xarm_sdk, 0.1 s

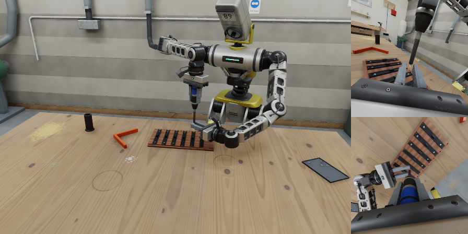R 479 -39 215, 0 0 -100, -26 -97 0, 32. L 482 -33 88, -26 -97 -2, -97 26 0, 17. Base. Camera 1491 454 623, -79 -46 -40, -51 86 1
right.set_servo_cartesian([479.1, -38.9, 215.4, -180.0, 0.2, -15.1])
right.set_gripper_position(245)
left.set_servo_cartesian([481.9, -32.7, 88.4, -179.3, -88.8, -105.8])
left.set_gripper_position(131)
base.move(0.0, 0.0, 0.0)

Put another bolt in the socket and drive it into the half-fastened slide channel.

right.set_servo_cartesian([479.0, -39.1, 216.0, -179.9, 0.2, -15.1])
right.set_gripper_position(167)
left.set_servo_cartesian([481.8, -32.7, 88.2, -184.1, -88.8, -100.9])
left.set_gripper_position(130)
